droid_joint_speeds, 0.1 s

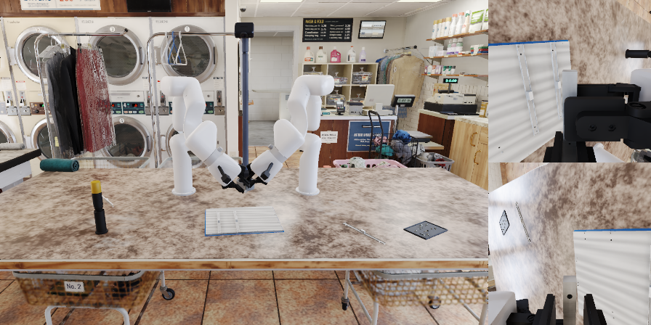R joints 50 5 -25 128 66 48 -22, 473 -15 185, 0 71 -71, 0 -71 -71, 26. L joints 53 -2 -25 136 65 43 -21, 434 15 185, 0 -71 -71, 0 -71 71, 11. Camera 1715 -6 627, -96 0 -27, 0 100 0

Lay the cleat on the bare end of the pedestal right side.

[0.00, 0.01, 0.00, -0.01, 0.00, 0.01, 0.00, 1.00, 0.00, 0.00, 0.00, 0.00, 0.00, 0.00, 0.00, 1.00]
